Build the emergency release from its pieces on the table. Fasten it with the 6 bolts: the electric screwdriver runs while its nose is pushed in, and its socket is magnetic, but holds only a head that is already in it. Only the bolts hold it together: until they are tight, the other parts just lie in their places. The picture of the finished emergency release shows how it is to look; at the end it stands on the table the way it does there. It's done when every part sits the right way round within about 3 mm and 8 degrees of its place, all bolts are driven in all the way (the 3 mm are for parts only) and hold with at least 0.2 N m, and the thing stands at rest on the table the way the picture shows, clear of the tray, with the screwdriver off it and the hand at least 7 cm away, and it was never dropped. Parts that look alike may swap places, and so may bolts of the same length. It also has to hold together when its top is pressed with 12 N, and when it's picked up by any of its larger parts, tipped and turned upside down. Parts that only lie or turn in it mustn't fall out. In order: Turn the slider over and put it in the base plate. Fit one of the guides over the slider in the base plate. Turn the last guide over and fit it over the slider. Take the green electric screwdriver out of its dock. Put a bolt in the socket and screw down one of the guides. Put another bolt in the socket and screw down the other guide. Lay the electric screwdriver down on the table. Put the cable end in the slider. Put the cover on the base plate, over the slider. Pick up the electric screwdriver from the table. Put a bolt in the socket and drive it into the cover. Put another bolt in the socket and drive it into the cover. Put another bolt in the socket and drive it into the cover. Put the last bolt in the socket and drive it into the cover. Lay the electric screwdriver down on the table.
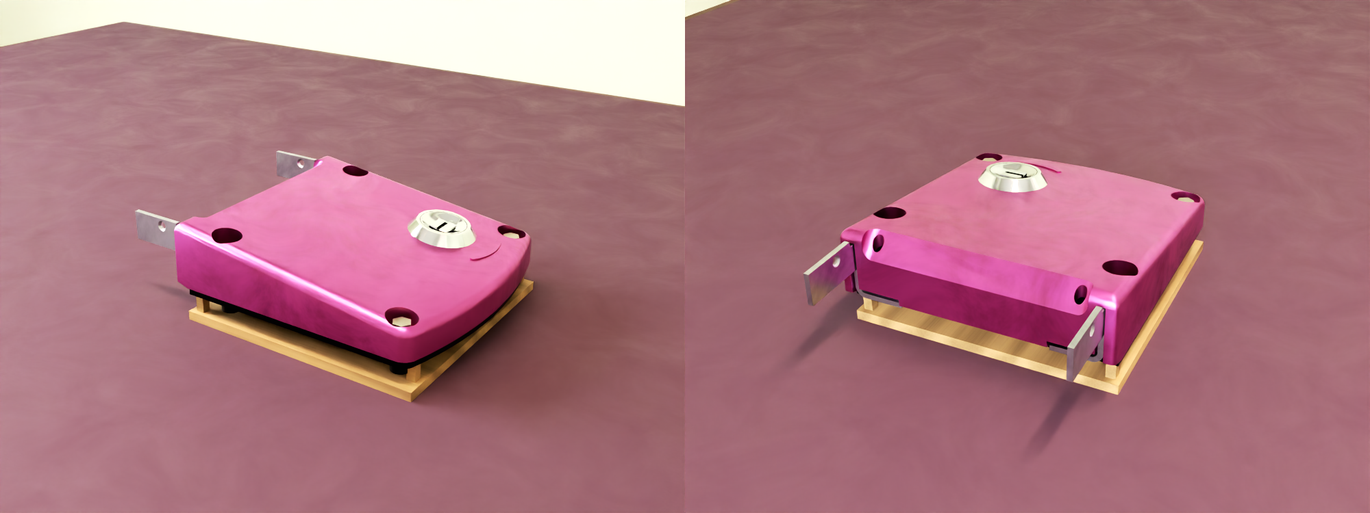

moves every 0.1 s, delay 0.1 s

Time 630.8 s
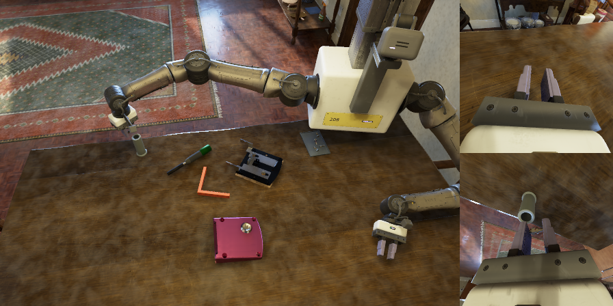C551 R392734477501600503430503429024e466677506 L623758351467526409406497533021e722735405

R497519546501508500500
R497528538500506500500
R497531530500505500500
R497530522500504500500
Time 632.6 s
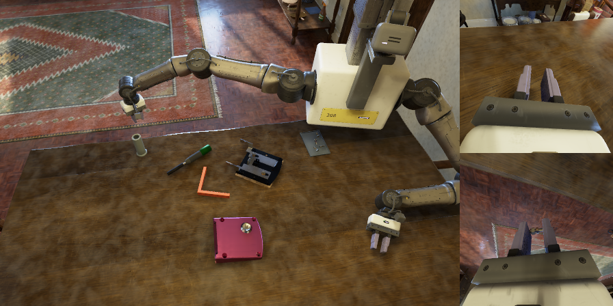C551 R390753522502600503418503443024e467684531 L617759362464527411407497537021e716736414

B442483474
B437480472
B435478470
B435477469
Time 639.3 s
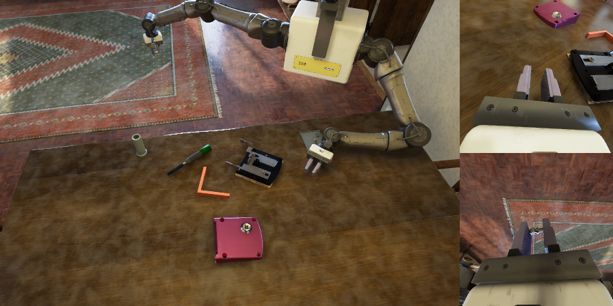C551 R392753649503600502407503463024e468684638 L575759441444527422418497557021e684736466

R518500476500491500500
R524500465500488500500
R528498459499486500500
R530499456499484499500
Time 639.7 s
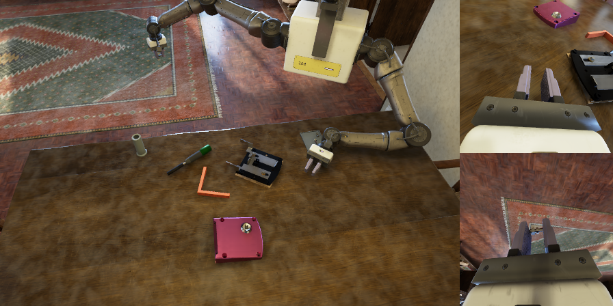C551 R400753638502600503413503450024e474677644 L575759441444527422418497557021e684736466

R531500456499484499500e512489511
R531500456500485500500
R530499456500485500500
R529499457500485499500
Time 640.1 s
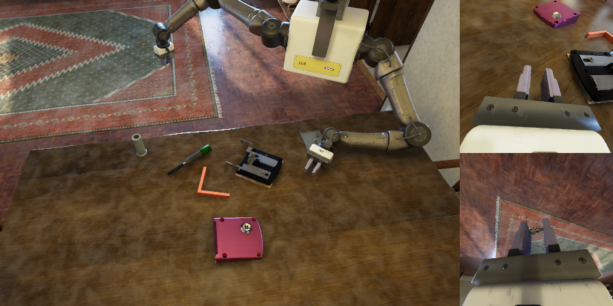C551 R412752620501600503427503432024e479672648 L575759441444527421418497557021e684735466

R529499455499485499500e501497499
R530499454499484499500
R531499453500484500500
R530499454500484500500
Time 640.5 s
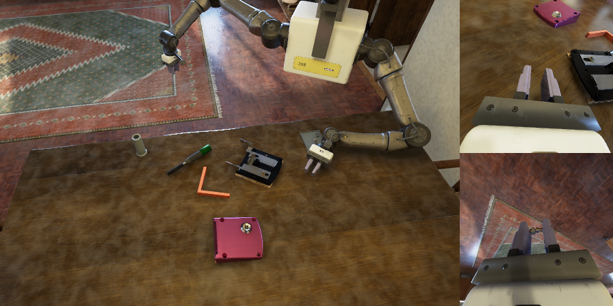C551 R424752601501600503444503417024e479669648 L575759441444527422418497557021e684736466

R530500454500484500500e491505492
R531501455500484499500
R531501454499484499500
R531501455499484499500
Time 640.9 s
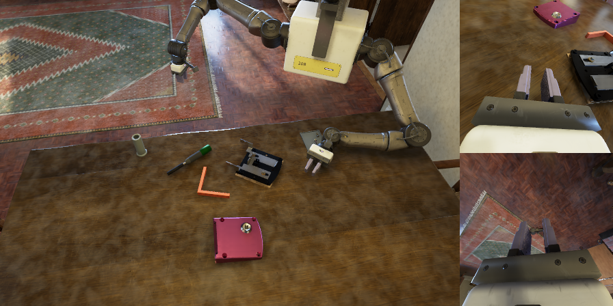C551 R436752582500600503464503407024e475670644 L575759441444527421418497557021e684736466

R530499456500484500500
R531500456500485500500
R531500455500485500500
R530499456500485500500
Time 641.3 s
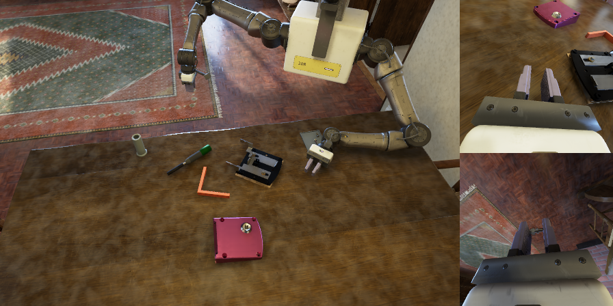C551 R448752563499600503486503401024e469674636 L575759441444527421418497557021e684736466

R528498458500485500500
R528499458500485500500
R530500455499484499500
R531500454499484499500
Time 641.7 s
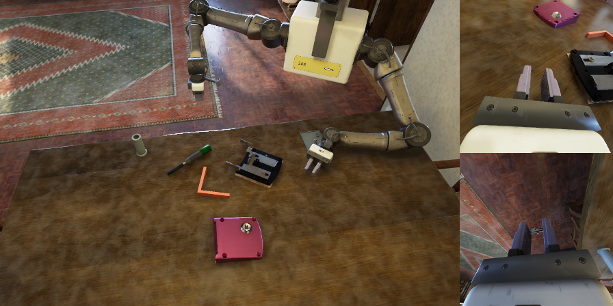C551 R459751545498600503508503400024e461682624 L575759441444527421418497557021e684736466

R531500454500484500500
R530499455500484500500
R530499455500484500500e490522449
R531499456500485500500
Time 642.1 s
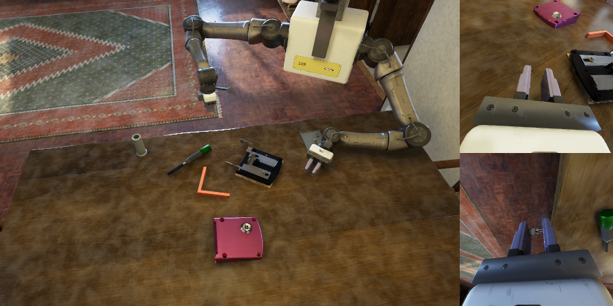C551 R472751525498600502531503405024e454693605 L575759441444527421418497557021e684736466

R531499455499484500500
R531500455499484500500
R530499455500484500500
R531499455500484500500
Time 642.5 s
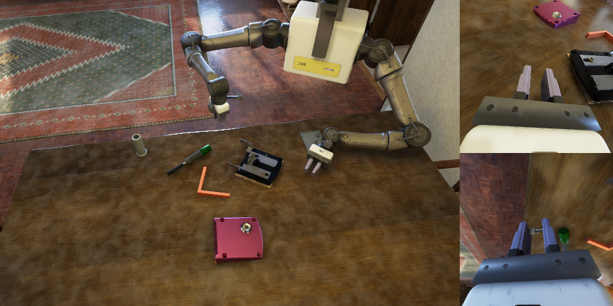C551 R484751506498600501552502415024e453701583 L575759441444527421418497557021e684736466

R531499456500484500500
R531499456499484500500
R531500455499485500500
R531500455500485500500
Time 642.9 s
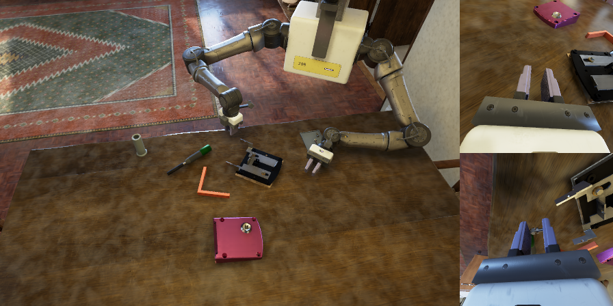C551 R497751487497600501570502429024e457707560 L575759441444527421418497557021e684736466

R531500454500484500500
R530500456499485500500
R528500460499486500500
R522505469500489500500
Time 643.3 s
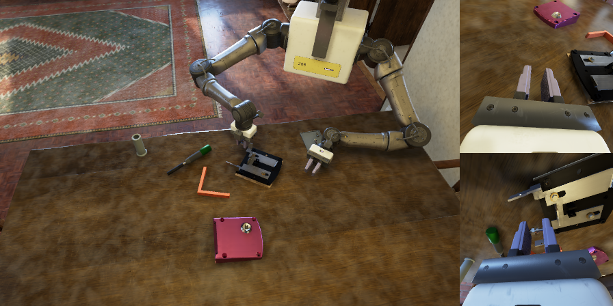C551 R509751467497600500584502446024e466709538 L575759441444527421418497557021e684736466

R516511477500492500500
R508515488499496500500
R503516496499498500500
R500513500
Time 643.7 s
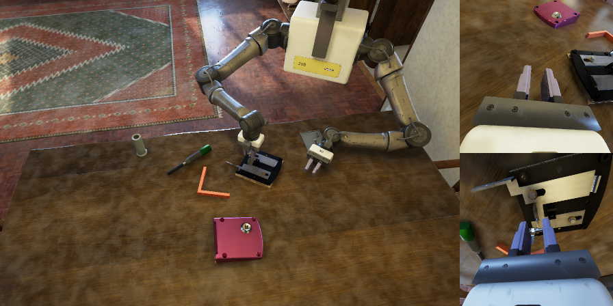C551 R515755459497600500589502455024e473711528 L575759441444527421418497557021e684736466

R500508500
hold
hold
hold
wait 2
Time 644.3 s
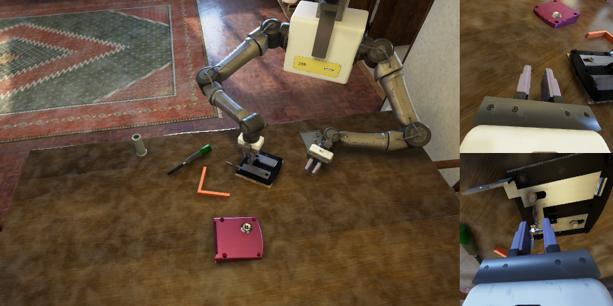C551 R515758459497600500589502455024e474712529 L575759441444527422418497557021e684736466

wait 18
R500501501
R501501501
R501502502
R501502501
R501502501
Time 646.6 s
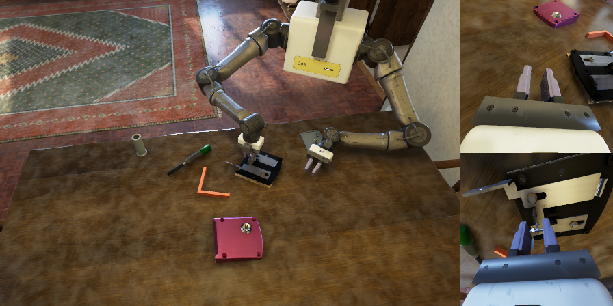C551 R515758459497600500589502455024e474713529 L575759441444527422418497557021e684736466

R501501501
R500501501500499499500
hold
hold
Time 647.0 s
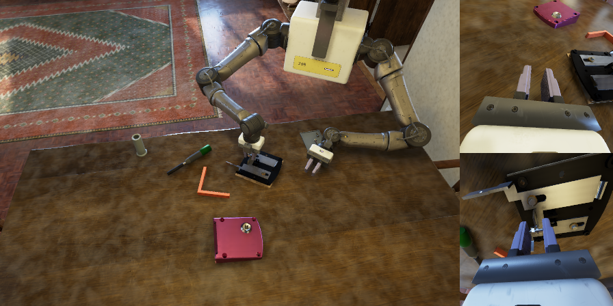C551 R515759460498600500589502455024e474713529 L575759441444527422418497557021e684736466

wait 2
R500500500499501500500
R500501500
hold
R500502500
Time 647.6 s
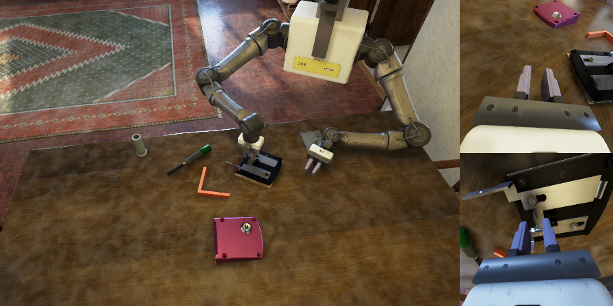C551 R515759460498600499589501455024e473713530 L575759441444527422418497557021e684736466

hold
R501501500
R501501500
R501501500
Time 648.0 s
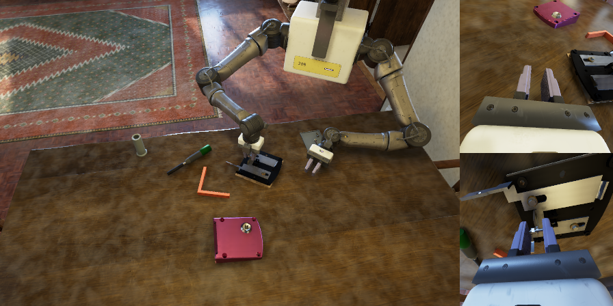C551 R515760460498600499589501455024e473714530 L575759441444527422418497557021e684736466

R501501500
R501502500
R500502500
R500502499
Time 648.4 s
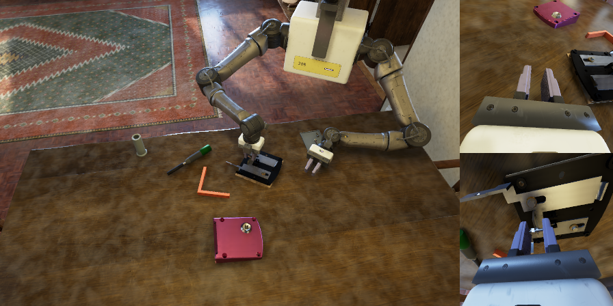C551 R516761460498600499589501455024e474714530 L575759441444527422418497557021e684736466

hold
hold
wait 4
R501501500
R501502500
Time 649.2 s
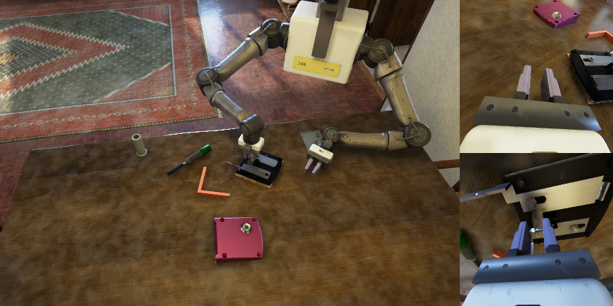C551 R516761459498600499589501455024e474714529 L575759441444527422418497557021e684736466

R501502500
R501502500
R501503500
R501504500
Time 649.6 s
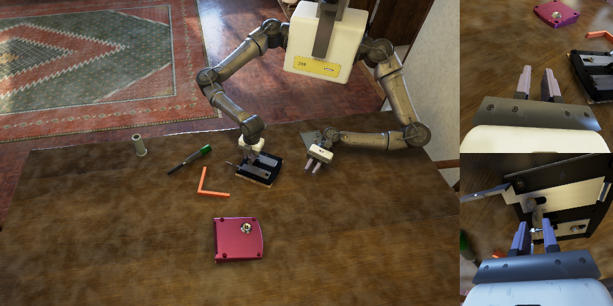C551 R516762459498600499589501455024e474714530 L575759441444527422418497557021e684736466

R501504500
R501503500
R500502500
R500503500
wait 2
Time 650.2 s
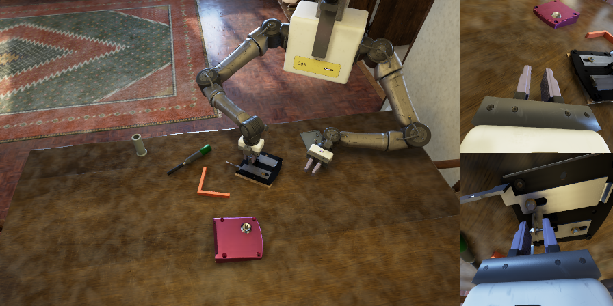C551 R516763459498600499589501455024e474715530 L575759441444527422418497557021e684736466

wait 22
R500502501500500500515
R500502501500500500507
hold
hold
R500502500
hold
hold
hold
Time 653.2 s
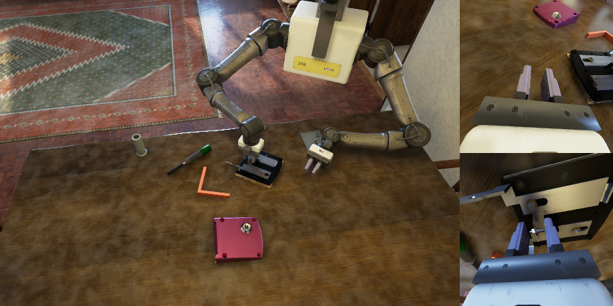C551 R516763460498600499589501455030e474715530 L575759441444527422418497557021e684736466

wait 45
R501500500
R501498500
hold
R500498499
hold
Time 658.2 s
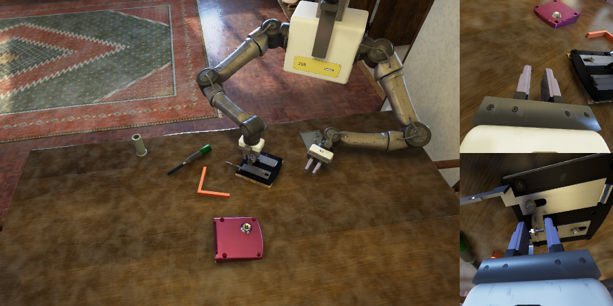C551 R516763460498600499589501455031e474715530 L575759441444527421418497557021e685736466

hold
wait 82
R500498500
R500494500
R500486500
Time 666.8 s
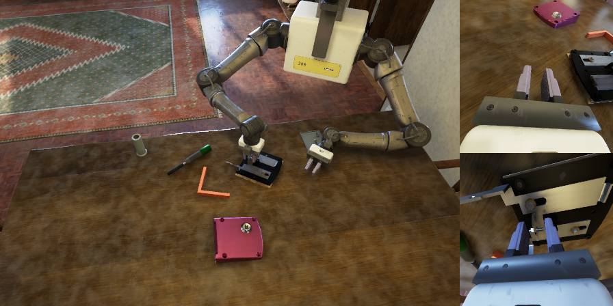C551 R516762459498600499589501455031e474715529 L575759441444527422418497557021e684736466

R500479500
R500475500
R500477500
R500485500
